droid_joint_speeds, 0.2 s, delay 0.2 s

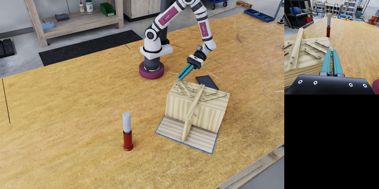R joints -34 33 122 -89 92 -52, 327 -30 187, 20 -89 -40, -97 -23 2, 6. Camera 1007 -669 880, -64 38 -67, 50 86 1

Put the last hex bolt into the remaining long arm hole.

[0.00, 0.02, 0.00, 0.00, -0.01, 0.02, 1.00]
